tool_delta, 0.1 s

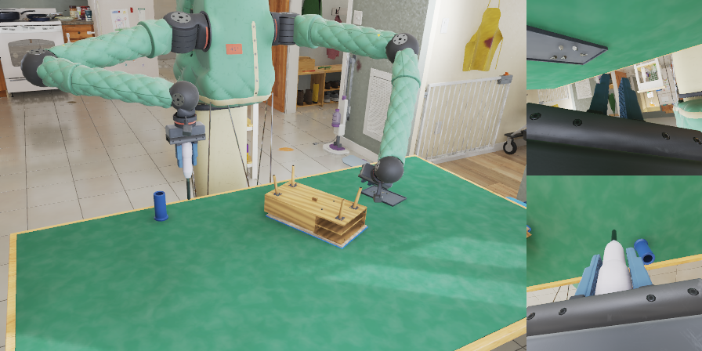R -223 535 1256, 0 100 0, -89 0 -45, 35. L 398 679 1456, -10 58 81, -92 -36 15, 15. Base. Camera 766, 1 42 91, 100 -2 0

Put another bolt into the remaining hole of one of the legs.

R500500499500500500466 L495464522498491468497 B500500500
